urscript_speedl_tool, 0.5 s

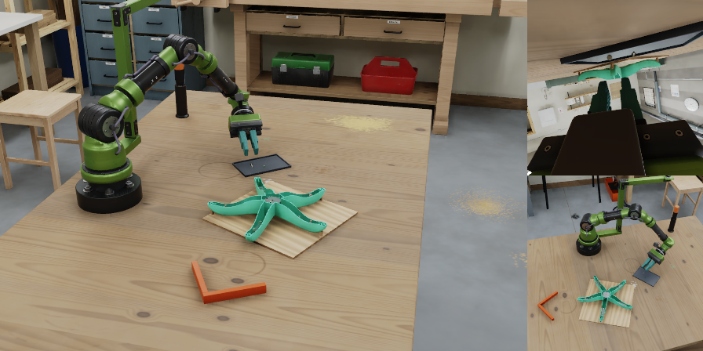R -41 756 1738, 19 41 -89, 98 0 20, 19. Camera 809, 0 44 90, 100 1 0

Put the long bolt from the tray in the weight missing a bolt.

speedl(in_tool([0.032, 0.001, 0.014, -0.01, 0.00, 0.00]), a=5)
rq_move(227)
